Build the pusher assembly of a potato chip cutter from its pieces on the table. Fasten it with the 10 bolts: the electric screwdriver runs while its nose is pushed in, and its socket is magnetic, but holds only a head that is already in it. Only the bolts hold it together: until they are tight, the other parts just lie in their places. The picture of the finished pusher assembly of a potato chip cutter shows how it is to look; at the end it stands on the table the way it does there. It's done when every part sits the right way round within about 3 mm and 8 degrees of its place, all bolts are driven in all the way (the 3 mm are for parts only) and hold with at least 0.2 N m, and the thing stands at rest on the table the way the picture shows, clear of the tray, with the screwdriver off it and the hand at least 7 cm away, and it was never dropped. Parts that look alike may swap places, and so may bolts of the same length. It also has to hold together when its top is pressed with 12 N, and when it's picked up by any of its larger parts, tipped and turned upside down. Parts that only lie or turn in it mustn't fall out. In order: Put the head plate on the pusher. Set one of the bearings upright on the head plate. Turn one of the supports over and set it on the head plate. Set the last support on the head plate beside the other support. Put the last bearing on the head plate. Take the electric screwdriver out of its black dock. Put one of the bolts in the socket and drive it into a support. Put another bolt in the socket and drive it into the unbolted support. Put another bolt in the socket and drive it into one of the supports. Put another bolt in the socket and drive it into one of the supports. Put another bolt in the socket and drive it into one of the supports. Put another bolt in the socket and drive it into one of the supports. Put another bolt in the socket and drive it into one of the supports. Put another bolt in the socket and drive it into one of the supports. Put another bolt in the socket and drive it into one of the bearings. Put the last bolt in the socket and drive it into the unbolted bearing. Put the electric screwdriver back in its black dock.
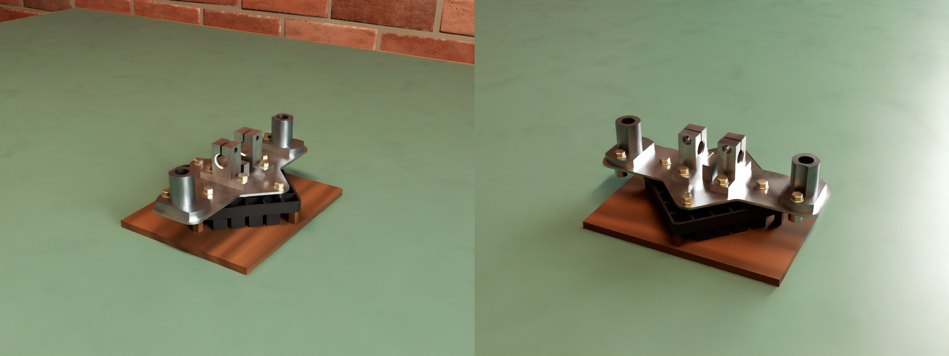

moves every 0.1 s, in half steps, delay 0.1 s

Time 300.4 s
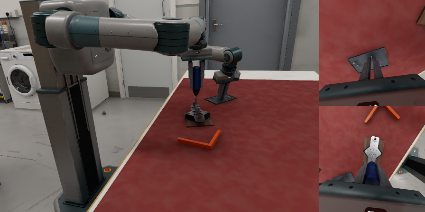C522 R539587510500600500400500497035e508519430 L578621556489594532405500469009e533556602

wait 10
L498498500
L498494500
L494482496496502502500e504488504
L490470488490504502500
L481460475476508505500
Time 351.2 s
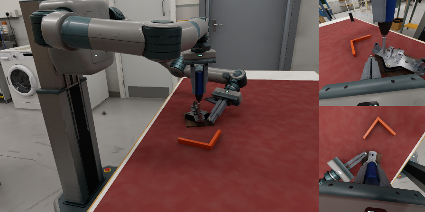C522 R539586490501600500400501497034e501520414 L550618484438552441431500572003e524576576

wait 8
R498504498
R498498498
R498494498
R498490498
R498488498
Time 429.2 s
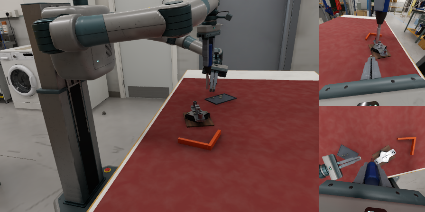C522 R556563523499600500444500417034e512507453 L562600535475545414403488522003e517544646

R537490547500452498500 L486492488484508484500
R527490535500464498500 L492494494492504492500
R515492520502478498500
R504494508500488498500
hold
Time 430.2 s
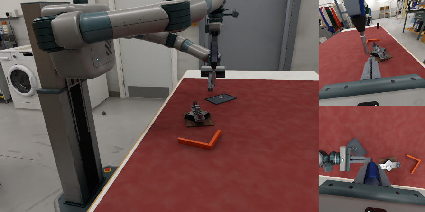C522 R563562532500600500473500404034e513506464 L560598534475538411404500527003e515546646

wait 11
R496496498
R492498498
R490500500502500500500
R486500500
R486500500
R486502500
R486502502
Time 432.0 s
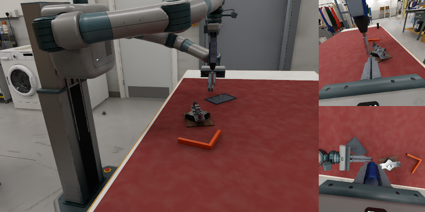C522 R562563532500600500473501404034e513507462 L560598534475538411404500527003e515546646

R488502502
R490500500 L496496498
hold
R496498498
R496498498
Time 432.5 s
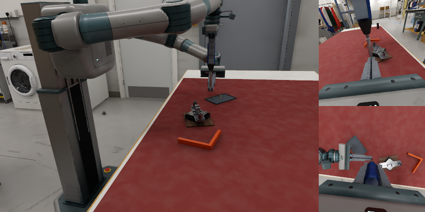C522 R560564533500600500473500404034e513507462 L560598533475538411404500527003e515546647

R496500500
R496500500
hold
R496496498
hold
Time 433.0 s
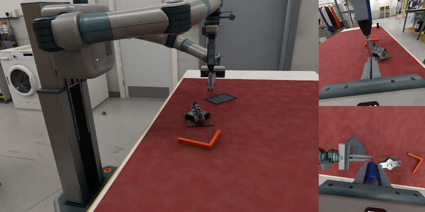C522 R560565533500600500473500404034e513508462 L560599534475538411404500527003e515546647

hold
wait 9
R496496496
R496496494
hold
R496498496
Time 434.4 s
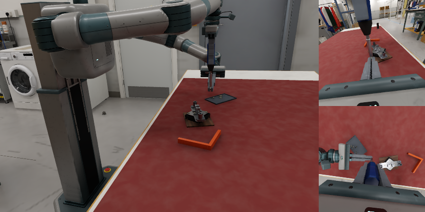C522 R560565533500600501473501404034e513508461 L560598533475538411404500527003e515546646

R496498502
R496498506
R498496508
hold
R498496500
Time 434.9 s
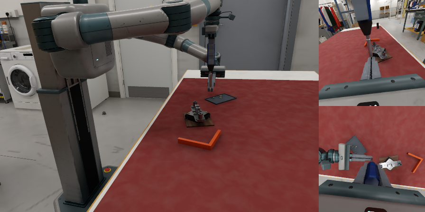C522 R560565534500600499473499404034e513507463 L560598534475538411404500527003e515546647

R498496496
R496498492
R496498492
R496498496
R496498500500490500500
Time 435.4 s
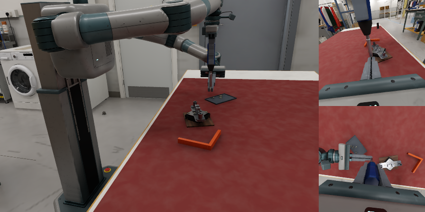C522 R560565533500600501473501404034e513508462 L560599533475538411404500527003e515546646

R496498502498468500500
R496500502500446500500
R496500500500432500500
R498500498502428500500
R498500498500432500500
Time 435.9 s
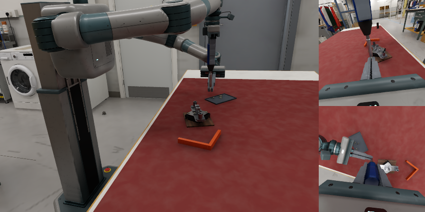C522 R560565533500600500506500400034e513508462 L560599534475539411404500527003e515546647

R496500498500464500500
R496500498500514500500
R496500498500558500500
R496500498500584500500
R496500498500598500500
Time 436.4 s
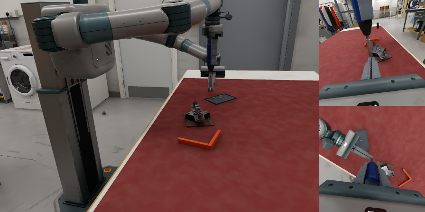C522 R560565533500600500507500400034e513507462 L560599533475539411404500527002e515546646

R496498498500604500500
R496498498500608500500
R496500498502608500500
R496498498502574500500
R496496498502512500500
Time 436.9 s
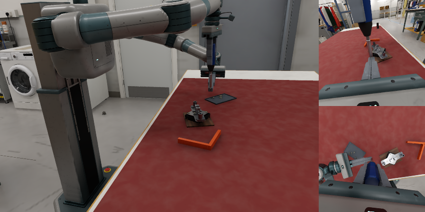C522 R560566533500600500432500427034e513507462 L560598534475538411404500528001e515546647

R498496500502456500500
R498494500502428500500
R498494500502436500500
R496494500500460500500
hold
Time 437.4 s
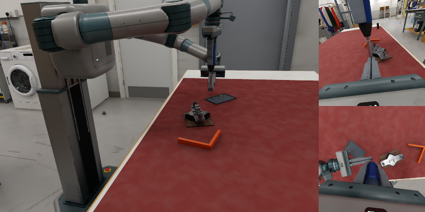C522 R560566533500600500458500409034e513507462 L560598533475538411404500527002e515546647

hold
hold
hold
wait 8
L496500498502500500515
L498500498502500500510
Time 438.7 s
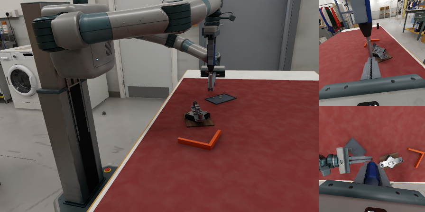C522 R560566533500600500461500408034e513507462 L560598534475538411404500527013e515546647

L498498498
hold
hold
R496492498 L498498502
R496488498500502500500 L498498508
R492484492500508498500 L503500520502500502500
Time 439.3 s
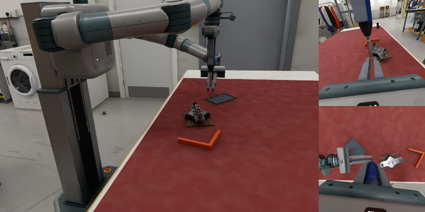C522 R560565533500600500461500408034e513507462 L560599534474539411404499527013e515546647

R486482486500516498500 L507504530508498504500
R475488475500528500500 L513510538518494510500
R467494465502540500500e499512456 L515514540530490517540
R459502455502552500500 L517518538543486523540
R455508449500560500500 L519520535553482527536
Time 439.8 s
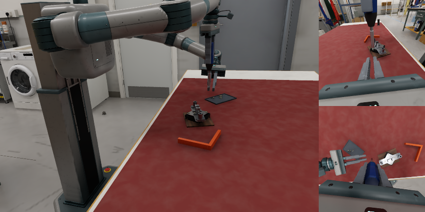C522 R556564529501600500444501417034e512507453 L562601541475548416403489523035e516541648

R453510447500562502500 L521518533557478526500e533442479
R451512449500562502500 L519518533559476526500
R451512449500562502500 L519516535559472524500
R451512449500562502500 L517512536559470520500
R451512447500562502500 L519508537559468518500
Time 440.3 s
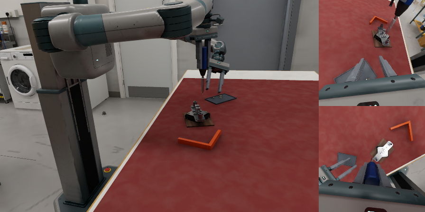C522 R546567517501600500411500454034e510510438 L567606549475574438407464494055e523529644

R449512447500558500500 L519506537558466516500
R451514449500550500500 L521508537558464514500
R457516453500542500500 L521510537558462510500
R467524465500528502500 L519512537556462506500e538458443
R477532477500518502500 L519516537556462504500
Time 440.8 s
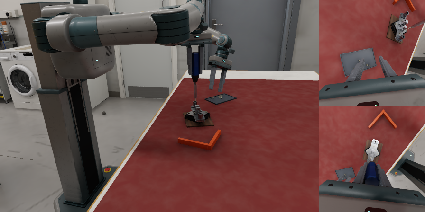C522 R536571506501600500400501492034e506513426 L572608558478593470419465453055e530519635

R488534488 L519518539556460500500
R494532494 L519520537556460498500
R496520498 L517516534548464495500
R496510498 L515512528540472495500
L509506520528480495500
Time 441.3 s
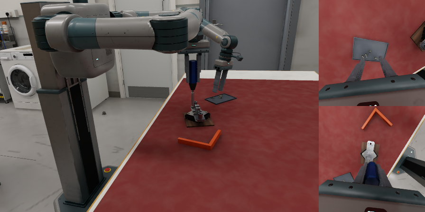C522 R534579504500600500400500498034e506517424 L577613566481598503438490422055e537513622

L504502510518488498500
hold
R498496500
hold
hold
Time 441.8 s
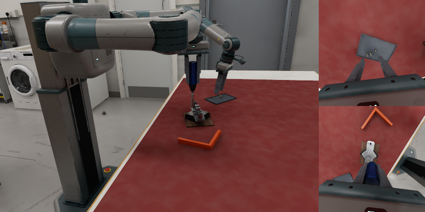C522 R534579504500600500400500498034e506517424 L578614568482598512444500417055e538513619

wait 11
R498496498
R500498498
R502500498
hold
R500500498
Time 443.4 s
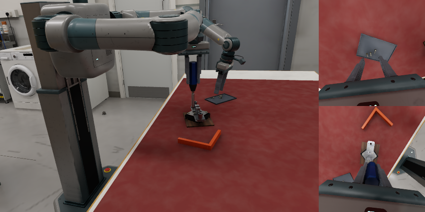C522 R534580504500600500400500498034e506517424 L578614568482598512444500417055e538513619

R498500498
R498500498
R498500498
R500500498
R500500500
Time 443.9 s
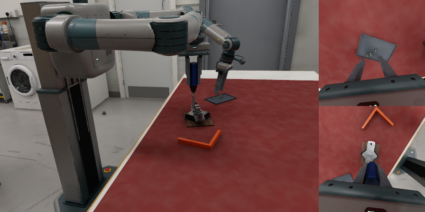C522 R535580504500600500400500498034e506518424 L578614568482598512444500417055e538513619

R500500502 L498498500
R496500504
R494498502
R492498500502500498500
R492498496
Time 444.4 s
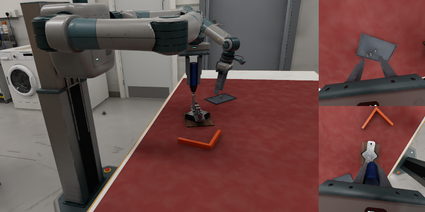C522 R535580504500600499400500498034e506518424 L578614568482598512444500417055e538513619

R494496494
R498496492
R500498494
R502500496
R502500500
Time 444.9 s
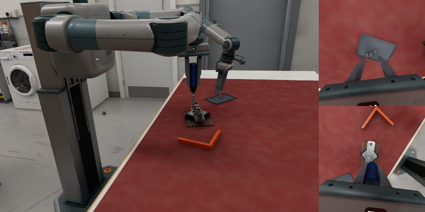C522 R534581503500600500400500498034e506518423 L578614568482598512444500417055e538513619

R500500504
hold
R496498502
R496498498
R496498498
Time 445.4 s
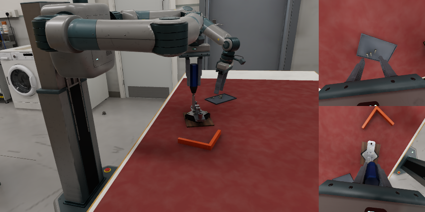C522 R535582504500600500400500498034e506519424 L578614568482598512444500417055e538513619

R496498498
hold
hold
hold
Re500516502
hold
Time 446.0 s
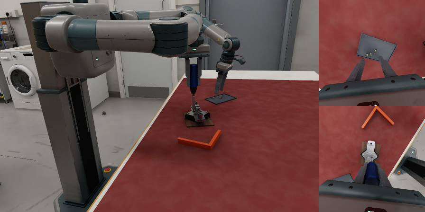C522 R535582504500600500400500498034e506519424 L578614568482598512444500417055e538513619

hold
hold
hold
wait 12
L496498498500500498460
R498498498 L496500500500500498460
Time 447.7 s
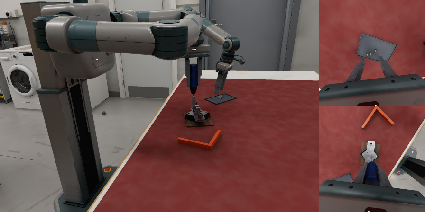C522 R535582504500600500400500498034e506521424 L578614568482598512444500417054e538513619

R498502498 L498504500500500500469
R498504498 L498512502
R498504498 L498520500
R496506498 L498522500
R496510500 L498520500500498498500
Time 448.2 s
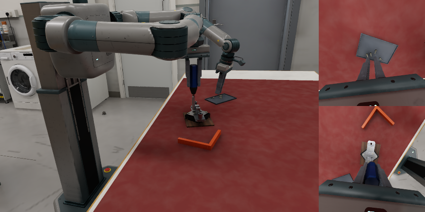C522 R535583504500600500400500498034e506521424 L578617569482598512444499417015e538515618

R496510500 L498514500
R498510500 L498510498
R498510500 L498506498
L498506498
R496510498 L500504498
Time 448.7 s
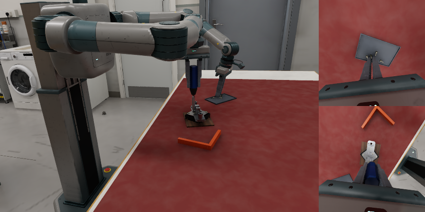C522 R535584504500600500400500498034e506522424 L578620569483598511445500417006e538517618

R496512498 L500504498
hold
L498500498
R498512500
hold
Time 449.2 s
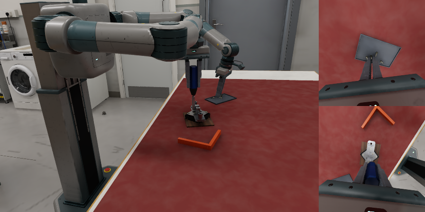C522 R535584504500600500400500498034e506522424 L578621569483598511445500417006e538517618

hold
hold
hold
hold
hold
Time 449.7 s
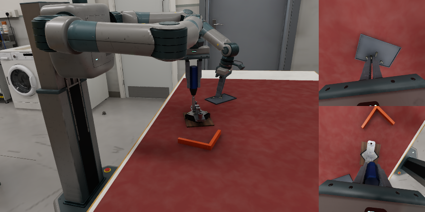C522 R535584504500600500400500498034e506522424 L578621569483598511445500417006e538517618

hold
L498498498500500500494
hold
hold
hold
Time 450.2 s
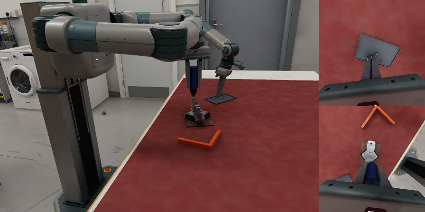C522 R535584504500600500400500498034e506522424 L578621568483598512445500417003e538517618

hold
L498498500
hold
hold
hold
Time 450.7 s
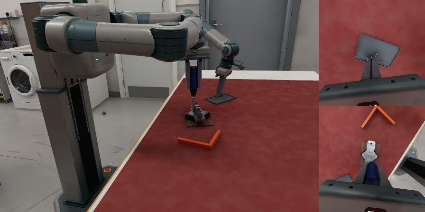C522 R535585504500600500400500498034e506522424 L578621568483598511445500417003e538517618

hold
hold
hold
R496506498 L498496500
R496508498 L496492498500502500500
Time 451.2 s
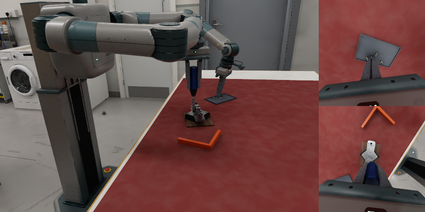C522 R535585504500600500400500498034e506522424 L578621569483598511445500417003e538517618

L494480492496504500500
L490470484490508502500
L483462470478518503500e493486520
L475458455468528505500
L468456441458536503500
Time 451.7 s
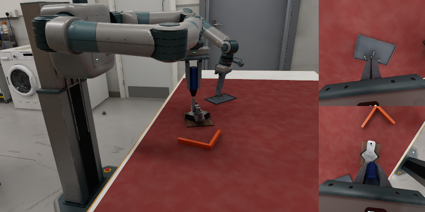C522 R535585504500600500400500497034e506522424 L576616565482598504438492422003e537514622

L462456431454540501500
L460462429450542499500
L460468427448542495500
L460476427446542493500
L460484425446542489500
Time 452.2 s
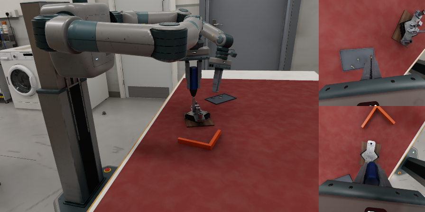C522 R535585504500600500400500498034e506522424 L568607550480595475417470452003e531518632

L460488427446540487500
L460492427446538483500
L462496429445536481500
L462500429445536477500
L462506429445534475500e480566513
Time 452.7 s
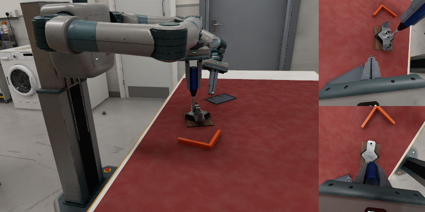C522 R535585504500600500400500498034e506522424 L559606534478580445405469494003e526530638

L462508429445532473500
L462512433449528473500
L466514439453522473500
L471522447463516479500
L479530457476510485500
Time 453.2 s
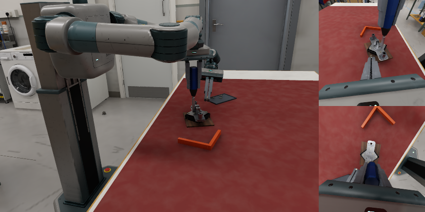C522 R535585504500600500400500498034e506523424 L552608519477558422403493524003e522546639

L485534468486506492500
L491536478494502496500
L494532486
L496526492
L498520496
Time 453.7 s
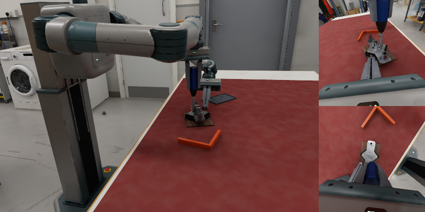C522 R535585504500600500400500498034e506523424 L549616513477552418404500528003e521553635

L498516498
L498514498
L498510498
L498512498
R498506500 L498514498
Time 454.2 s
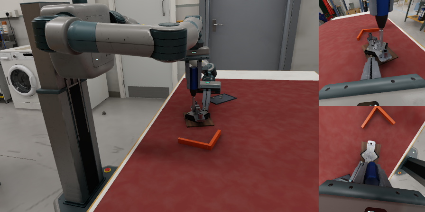C522 R535585504501600500400501498034e506523424 L549618513477552418404500528003e520555635

hold
hold
hold
hold
hold
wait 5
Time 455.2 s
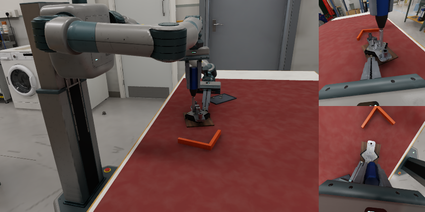C522 R535585504500600500400500498034e506523424 L549618513476551418404500528003e520555635

R498500498
R498496498
R498492496
R498490496
R498486498
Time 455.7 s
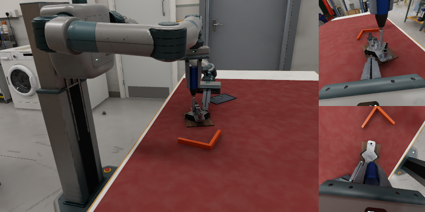C522 R535584504500600500400500498034e505522424 L549618513476551418404500528003e520555635

R498482498
hold
R498490498
hold
hold
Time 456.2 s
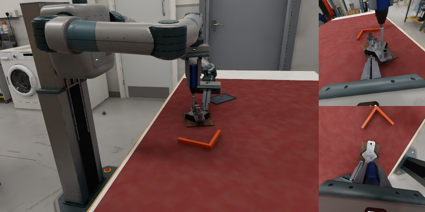C522 R534582503500600500400500498034e506521424 L549618513476551418404500528003e520555635

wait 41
R498494498
R498492498 L498510498
R498484498 L498504500
R496474500 L498492500
R494460500 L498478502
R492448500 L500460508e506470510
